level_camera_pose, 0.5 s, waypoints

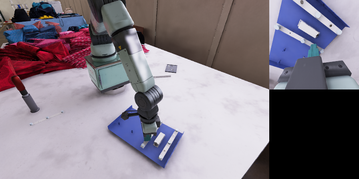R 40 503 347, 0 100 0, 11 0 -99, 0. Camera 553, -2 58 82, 100 3 0
R510626337500600500511500401000

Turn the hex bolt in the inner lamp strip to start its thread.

R510627337500600500462500407000
